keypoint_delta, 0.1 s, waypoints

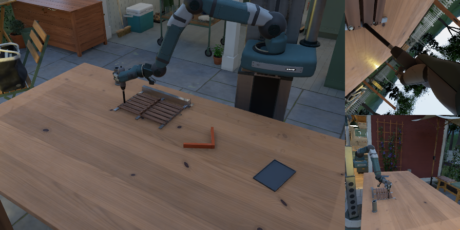R -298 720 1466, -72 10 69, -68 9 -72, 0, tips 35 63 103, 20 37 68, 5 35 70. Base. Camera 880, -1 55 83, 100 1 0

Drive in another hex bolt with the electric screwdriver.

R501504500500500499500500499t500501499i501508490m501507485 B500500500
